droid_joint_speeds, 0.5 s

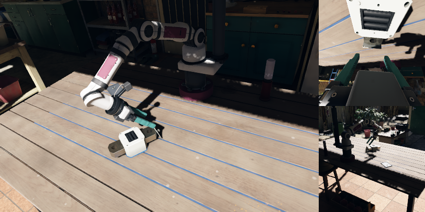R joints 10 61 62 -28 119 -25, 380 -16 102, -58 33 -75, -49 -87 0, 70. Camera 872 454 650, -63 -51 -59, -54 83 -14

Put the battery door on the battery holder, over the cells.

[-0.10, -0.64, 0.91, 0.43, -1.15, 0.57, 0.24]
